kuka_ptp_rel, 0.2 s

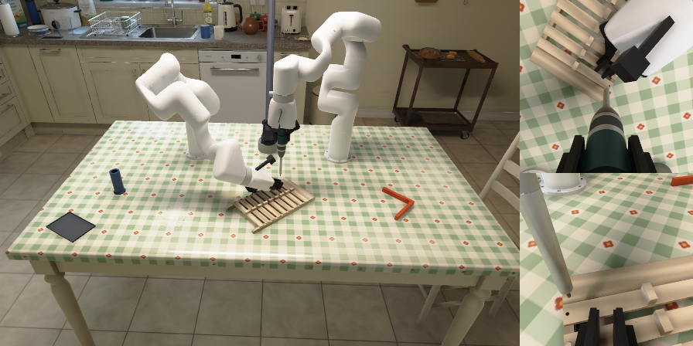R joints -22 42 54 132 50 36 -139, 349 38 45, -41 77 -50, 88 47 0, 11. L joints 23 -21 23 135 9 65 25, 307 54 239, 1 0 -100, -27 -96 0, 34. Camera 1507 12 891, -82 -3 -57, -4 100 1

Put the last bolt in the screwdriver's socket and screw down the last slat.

R: PTP_REL {A1 0.05, A2 0.14, A3 -0.08, A4 -0.02, A5 -0.03, A6 -0.09, A7 -0.09}
L: PTP_REL {A1 0.31, A2 0.44, A3 0.71, A4 1.24, A5 0.21, A6 -1.72, A7 0.71}
L: GRIP(0.3)
